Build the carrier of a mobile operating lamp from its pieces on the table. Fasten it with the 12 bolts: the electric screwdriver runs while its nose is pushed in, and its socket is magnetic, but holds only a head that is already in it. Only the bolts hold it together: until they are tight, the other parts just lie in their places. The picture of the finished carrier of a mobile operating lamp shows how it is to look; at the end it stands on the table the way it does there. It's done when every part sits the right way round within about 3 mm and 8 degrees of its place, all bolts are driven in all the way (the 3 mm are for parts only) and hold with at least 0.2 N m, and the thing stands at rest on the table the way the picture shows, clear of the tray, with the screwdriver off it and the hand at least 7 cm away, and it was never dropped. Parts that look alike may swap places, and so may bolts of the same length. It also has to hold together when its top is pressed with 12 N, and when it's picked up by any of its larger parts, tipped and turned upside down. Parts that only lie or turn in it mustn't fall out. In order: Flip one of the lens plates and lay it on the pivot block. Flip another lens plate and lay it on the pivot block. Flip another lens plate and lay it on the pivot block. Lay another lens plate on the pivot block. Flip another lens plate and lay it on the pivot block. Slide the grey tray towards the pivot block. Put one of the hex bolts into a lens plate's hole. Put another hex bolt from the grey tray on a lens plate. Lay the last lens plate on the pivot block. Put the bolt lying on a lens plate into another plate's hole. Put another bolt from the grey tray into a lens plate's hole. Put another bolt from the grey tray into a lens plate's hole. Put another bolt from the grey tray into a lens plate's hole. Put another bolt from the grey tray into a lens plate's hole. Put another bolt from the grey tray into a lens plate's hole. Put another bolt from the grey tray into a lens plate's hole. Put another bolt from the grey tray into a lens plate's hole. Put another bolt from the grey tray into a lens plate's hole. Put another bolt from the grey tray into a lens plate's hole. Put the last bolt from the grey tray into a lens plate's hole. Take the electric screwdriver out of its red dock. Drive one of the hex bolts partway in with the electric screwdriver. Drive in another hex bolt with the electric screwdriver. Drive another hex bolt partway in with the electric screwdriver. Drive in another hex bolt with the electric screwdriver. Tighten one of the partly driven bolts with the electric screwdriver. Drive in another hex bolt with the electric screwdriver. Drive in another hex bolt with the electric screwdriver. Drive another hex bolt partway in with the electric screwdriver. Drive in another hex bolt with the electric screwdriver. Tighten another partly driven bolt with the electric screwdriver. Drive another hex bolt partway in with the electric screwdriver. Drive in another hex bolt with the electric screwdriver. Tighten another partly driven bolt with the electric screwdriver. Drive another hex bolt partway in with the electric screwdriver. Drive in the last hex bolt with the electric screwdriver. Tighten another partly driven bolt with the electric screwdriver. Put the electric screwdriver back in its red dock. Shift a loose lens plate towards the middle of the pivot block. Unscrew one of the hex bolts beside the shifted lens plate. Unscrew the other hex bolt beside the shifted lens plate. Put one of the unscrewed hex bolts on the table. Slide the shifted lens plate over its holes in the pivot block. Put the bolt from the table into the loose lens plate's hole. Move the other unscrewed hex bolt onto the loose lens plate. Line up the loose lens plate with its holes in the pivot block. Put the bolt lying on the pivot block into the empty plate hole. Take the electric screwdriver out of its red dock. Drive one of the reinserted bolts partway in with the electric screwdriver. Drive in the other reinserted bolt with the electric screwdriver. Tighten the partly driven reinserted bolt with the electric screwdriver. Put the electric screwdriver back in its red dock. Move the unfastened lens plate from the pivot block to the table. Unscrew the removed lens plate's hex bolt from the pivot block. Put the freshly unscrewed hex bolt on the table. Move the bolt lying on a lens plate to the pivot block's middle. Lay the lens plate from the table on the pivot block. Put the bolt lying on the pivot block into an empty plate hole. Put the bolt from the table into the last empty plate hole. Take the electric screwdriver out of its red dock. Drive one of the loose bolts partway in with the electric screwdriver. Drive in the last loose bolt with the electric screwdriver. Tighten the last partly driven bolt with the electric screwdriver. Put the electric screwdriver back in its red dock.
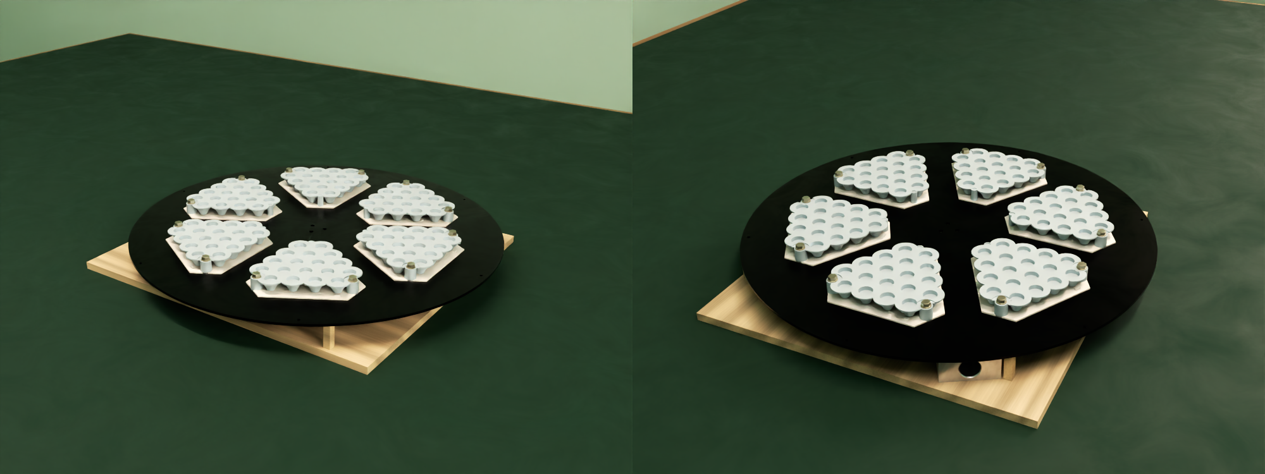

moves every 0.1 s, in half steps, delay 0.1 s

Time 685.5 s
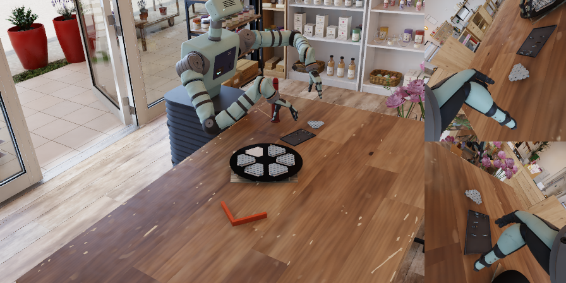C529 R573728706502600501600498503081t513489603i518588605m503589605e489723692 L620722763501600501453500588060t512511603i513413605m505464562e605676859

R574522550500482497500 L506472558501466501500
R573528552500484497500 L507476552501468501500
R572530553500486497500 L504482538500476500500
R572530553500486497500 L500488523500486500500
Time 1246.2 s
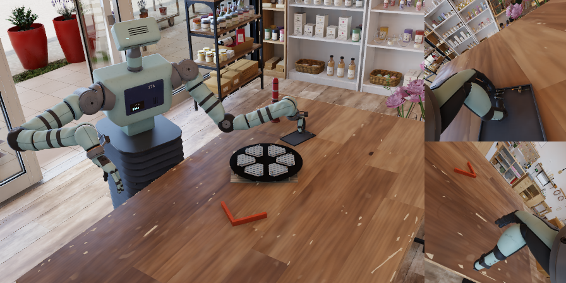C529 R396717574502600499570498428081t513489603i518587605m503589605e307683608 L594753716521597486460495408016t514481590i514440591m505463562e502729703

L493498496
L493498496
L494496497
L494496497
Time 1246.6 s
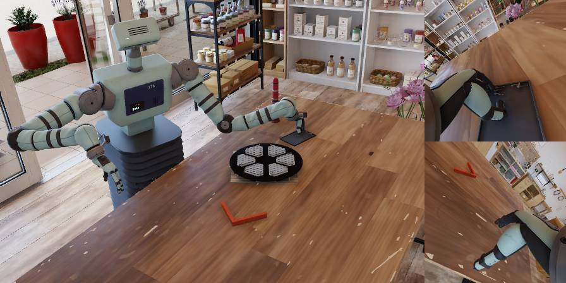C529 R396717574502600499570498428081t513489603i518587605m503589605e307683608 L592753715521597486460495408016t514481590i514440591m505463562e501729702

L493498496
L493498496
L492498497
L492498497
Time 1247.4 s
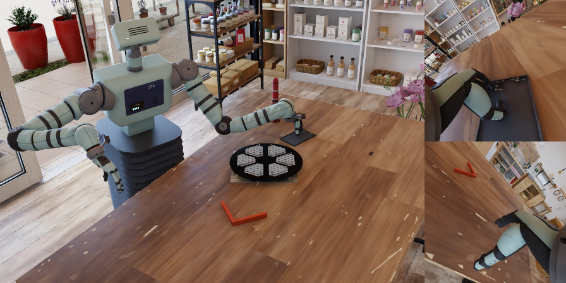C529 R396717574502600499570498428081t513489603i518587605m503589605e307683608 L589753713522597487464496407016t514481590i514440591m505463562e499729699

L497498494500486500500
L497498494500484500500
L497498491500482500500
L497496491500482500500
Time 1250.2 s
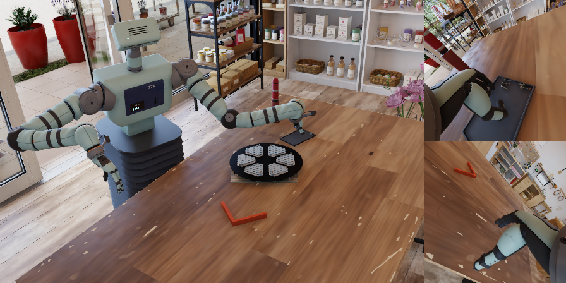C529 R396717574502600499570498428081t513489603i518587605m503589605e307683608 L588748708526597498511496401016t514481590i514440591m505463562e506716688

hold
hold
hold
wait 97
L500496503500506500500
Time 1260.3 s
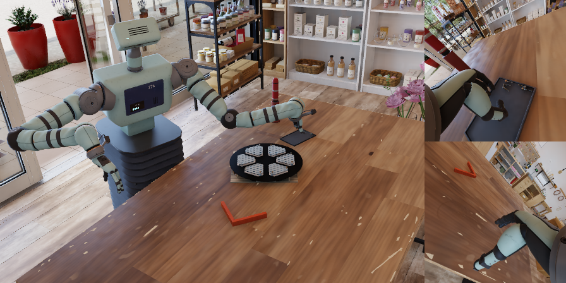C529 R396717574502600499570498428081t513489603i518587605m503589605e307683608 L588748709526597499511496401016t514481590i514440591m505463562e506716688

L500494506501512501500
L501494510501520501500
L501492513501528501500
L503492514501534501500
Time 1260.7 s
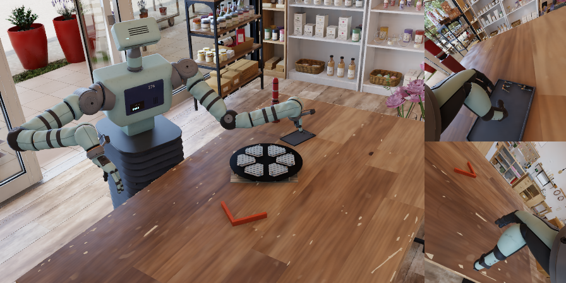C529 R396717574502600499570498428081t513489603i518587605m503589605e307683608 L588747710524597497499497400016t514481590i514440591m505463562e504719690

L503492514501536501500e490530530
L503490514501534501500
L503492517501534501500
L503492517501534501500
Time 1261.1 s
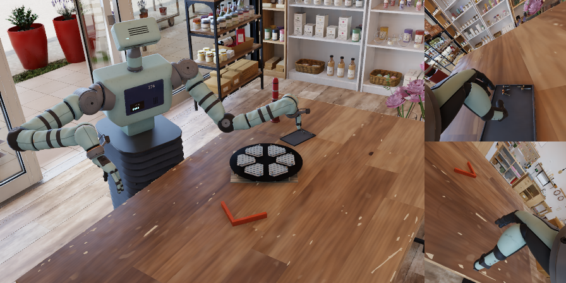C529 R396717574502600499570498428081t513489603i518587605m503589605e307683608 L589745713521597492472498404016t514481590i514440591m505463562e502725696

L503490514503534503500
L503492514501534501500
L503494514501530501500
L501494510501522501500
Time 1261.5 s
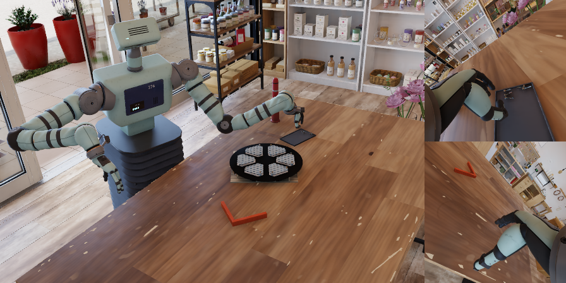C529 R396717574502600499570498428081t513489603i518587605m503589605e307683608 L590744716517598488448499414016t514481590i514440591m505463562e501729702

L500494506500514500500
hold
L499496501500502500500
hold
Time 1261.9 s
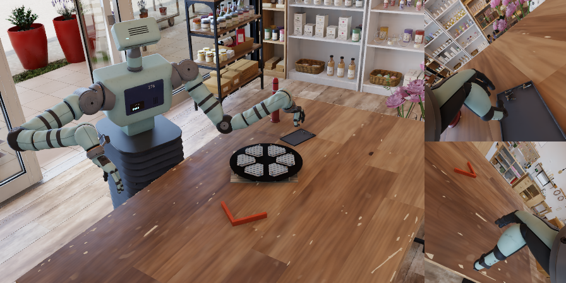C529 R396717574502600499570498428081t513489603i518587605m503589605e307683608 L591743717515598488441499419016t514481590i514440591m505463562e500730704

hold
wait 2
Lt500497498i500503503
Lt500492494i500510511
Lt502485485i500516513
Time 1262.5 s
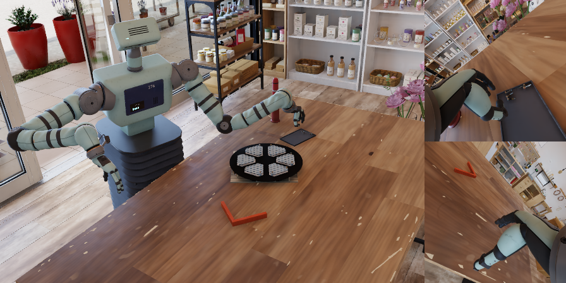C529 R396717574502600499570498428081t513489603i518587605m503589605e307683608 L591743717515598488441499420012t514478589i514443596m505463562e500730703

Lt503485481i500513510
Lt503490485i501512502
Li501507499
Lt500499496
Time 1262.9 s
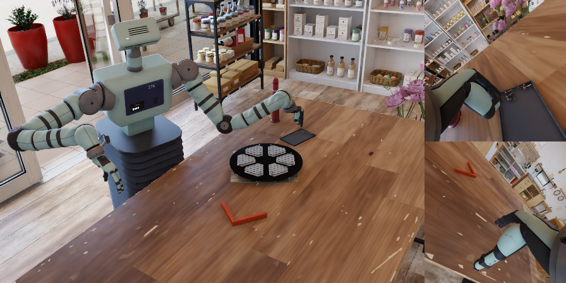C529 R396717574502600499570498428081t513489603i518587605m503589605e307683608 L591743717515598488441499420000t517463571i514457605m505463562e500730703

Lt500499497i500503499
hold
L500498503
L500502503i500501500
L500506506
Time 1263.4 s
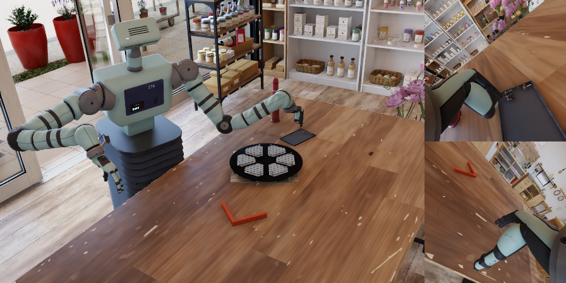C529 R396717574502600499570498428081t513489603i518587605m503589605e307683608 L591744717515598488441499420000t517463568i514460604m505463562e500730704

L499512507
L499516507
L499514507
L500510506
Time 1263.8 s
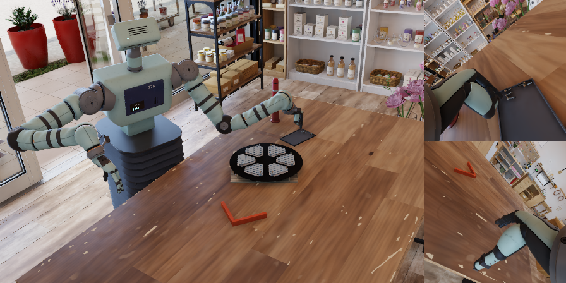C529 R396717574502600499570498428081t513489603i518587605m503589605e307683608 L591747718515598488441499420000t517463568i514460605m505463562e500731705

hold
hold
hold
L499498501
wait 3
L499498501
L499502501
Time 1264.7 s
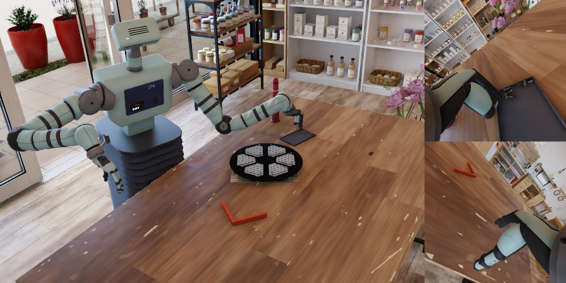C529 R396717574502600499570498428081t513489603i518587605m503589605e307683608 L591748718515598488441499420000t517463568i514460605m505463562e499732706

L500506503
L500506503
L500506503
L499506501
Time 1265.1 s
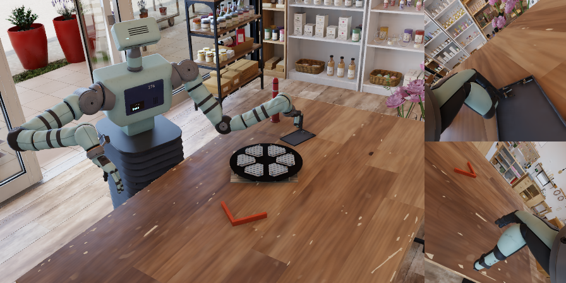C529 R396717574502600499570498428081t513489603i518587605m503589605e307683608 L591750719515598488441499420000t517463568i514460605m505463562e499732706

L499506501
L499498501
Li500499500
hold
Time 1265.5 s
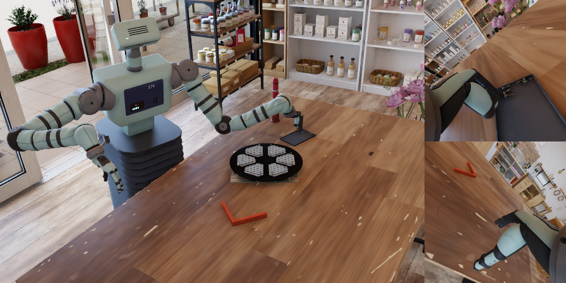C529 R396717574502600499570498428081t513489603i518587605m503589605e307683608 L591750719515598488440499420000t517463568i515460604m505463562e499732706

hold
hold
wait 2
Li500499501
hold
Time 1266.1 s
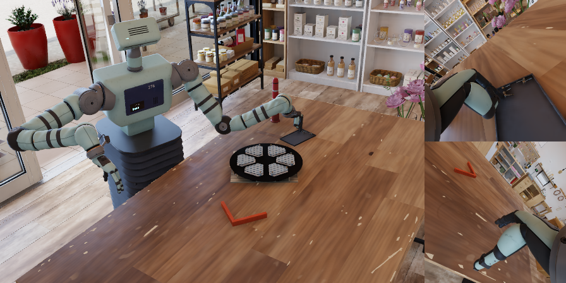C529 R396717574502600499570498428081t513489603i518587605m503589605e307683608 L591751719515598488441499420000t517463568i515461604m505463562e499732706

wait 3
Li500501500
hold
Li499500500
Li499498501
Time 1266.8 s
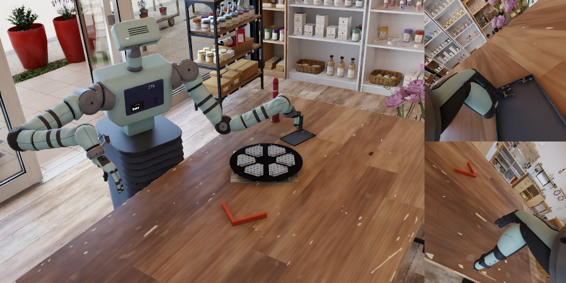C529 R396717574502600499570498428081t513489603i518587605m503589605e307683608 L591751719515598488441499420000t517463568i515460604m505463562e499732706

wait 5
Li499498501
hold
hold
hold
Li499499500
hold
Li499498501
Li499497501
hold
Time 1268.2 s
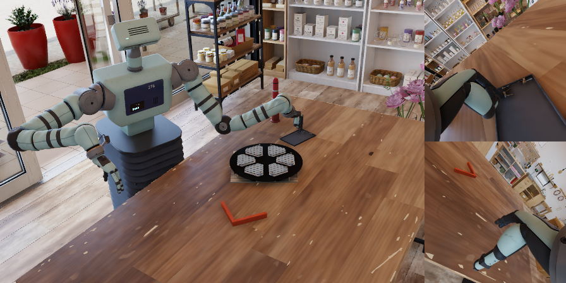C529 R396717574502600499570498428081t513489603i518587605m503589605e307683608 L591750718515598488441499420000t517463568i514459605m505463562e499732706

Li499498501
hold
Li499500500
Li500501500
hold
hold
L500498500
Li500501500
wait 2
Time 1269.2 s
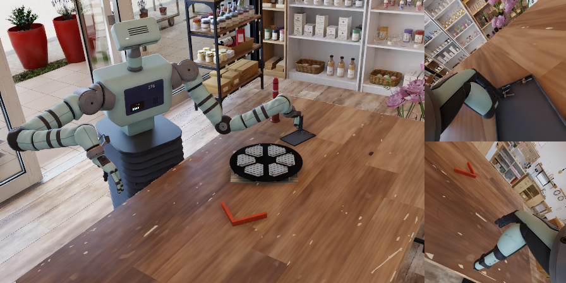C529 R396717574502600499570498428081t513489603i518587605m503589605e307683608 L591750718515598488441499420000t517463568i514460605m505463562e499732706

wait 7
L501496499
L504496496
L504496496
L504498493
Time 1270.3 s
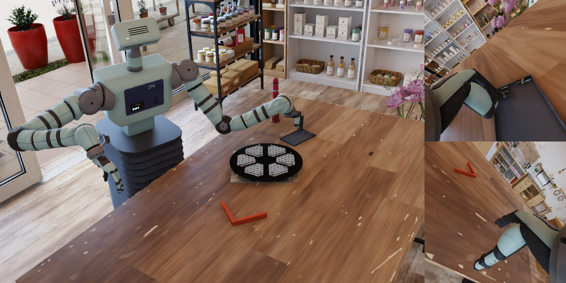C529 R396717574502600499570498428081t513489603i518587605m503589605e307683608 L592750718515598488441499420000t517463568i515460604m505463562e500731706

L504498493
L506496494
L506496494
L503498494
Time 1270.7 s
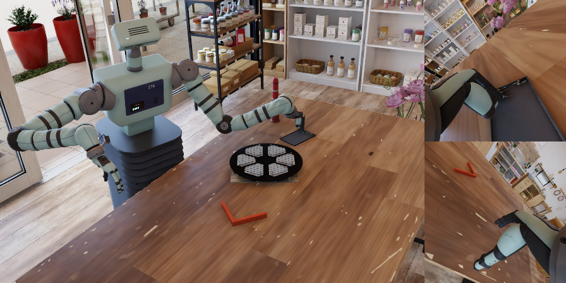C529 R396717574502600499570498428081t513489603i518587605m503589605e307683608 L593750716515598488441499420000t517463568i515460604m505463562e501730705

L501498493
L501498493
L504498493
L504496493
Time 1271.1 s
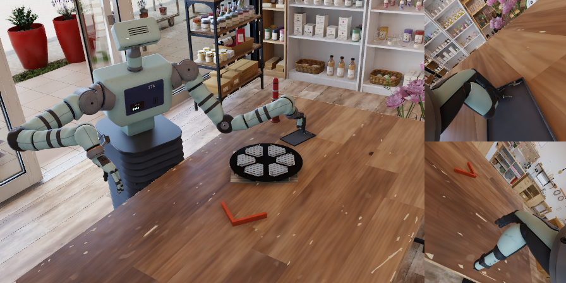C529 R396717574502600499570498428081t513489603i518587605m503589605e307683608 L594751714515598488441499420000t517463568i515460604m505463562e501730704

L504496493
L501496496
hold
hold
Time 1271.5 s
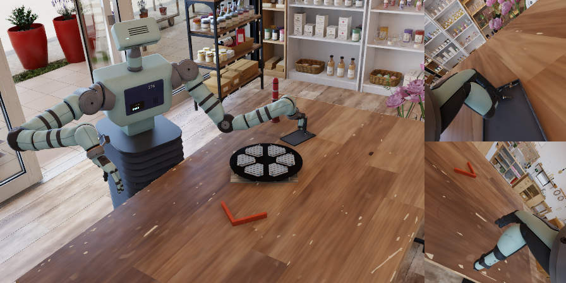C529 R396717574502600499570498428081t513489603i518587605m503589605e307683608 L595750713515598488441499420000t517463568i515460604m505463562e502729704

L499498501
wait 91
L500498503
L501500504
L504500504
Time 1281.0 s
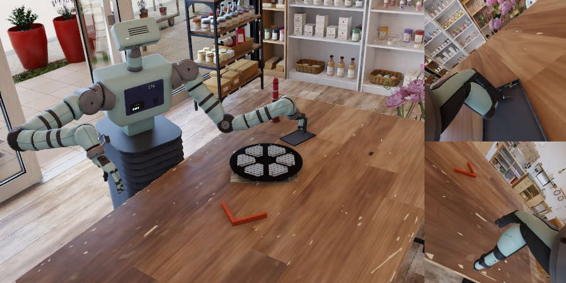C529 R396717574502600499570498428081t513489603i518587605m503589605e307683608 L595751713515598488441499420000t517463568i515461604m505463562e502729704

L506500503
L508500500
L509500497i500498501
L509500494
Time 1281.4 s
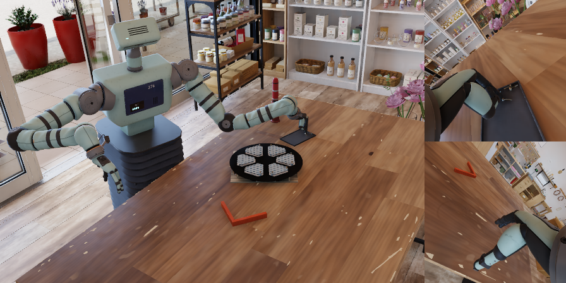C529 R396717574502600499570498428081t513489603i518587605m503589605e307683608 L596751713515598488441499420000t517463568i515461604m505463562e503728704

L507502493
L503502494i499497501
L499500496
L497500497
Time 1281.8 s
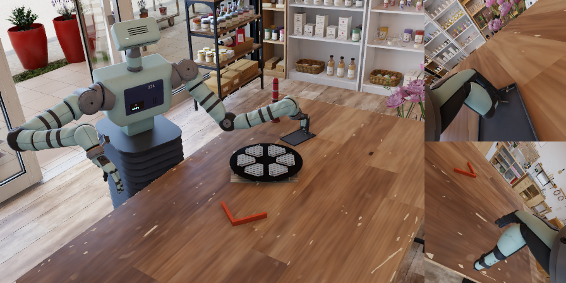C529 R396717574502600499570498428081t513489603i518587605m503589605e307683608 L597750711515598488441499420000t517463568i514459605m505463562e504727704

L494500497
L490500498
L489500500
L489500500i500501500
